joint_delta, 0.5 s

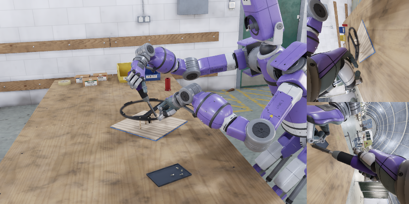R joints 107 14 -42 60 84 -63 -80, 720 8 292, 65 25 -72, -16 97 19, 0, tips 66 95 79, 21 39 85, 5 31 72, -11 25 54. L joints 79 31 -43 104 64 -60 -75, 599 20 160, 76 -15 -63, 26 96 9, 4, tips 17 -33 106, 18 -60 108, 6 -43 74, -10 -40 66. Torso joints 361. Base. Camera 775 1213 646, -13 -94 -32, -99 15 -4

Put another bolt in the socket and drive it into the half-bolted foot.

R466588530624515470500500t498500501i500499493m500502491r500504497 L451542540570433458715497t500496500i500508500m500500500r500500499 B500500500
